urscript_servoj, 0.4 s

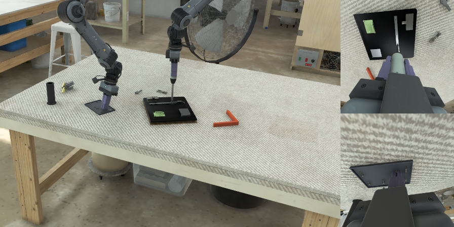R joints 17 44 -96 85 -21 -55 14, 137 -316 779, 2 -29 -96, 100 7 0, 2. L joints 70 1 -122 89 -58 -20 43, 319 -15 960, 1 0 -100, -71 70 -1, 35. Torso joints 682. Base. Camera 1672 -1291 1663, -65 61 -45, 66 75 6
servoj([0.2903, 0.7757, -1.6752, 1.4878, -0.3699, -0.9627, 0.2500]) # right
rq_move(251) # right
servoj([1.2284, 0.0196, -2.1245, 1.5571, -1.0124, -0.3464, 0.7556]) # left
rq_move(160) # left
set_torso([0.682])
set_base([0.000, 0.000, 0.0000])

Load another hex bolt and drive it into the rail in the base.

servoj([0.3055, 0.7702, -1.6971, 1.4828, -0.3756, -0.9585, 0.2701]) # right
rq_move(254) # right
servoj([1.3007, 0.0381, -2.0896, 1.6603, -1.0731, -0.3231, 0.8307]) # left
rq_move(254) # left
set_torso([0.681])
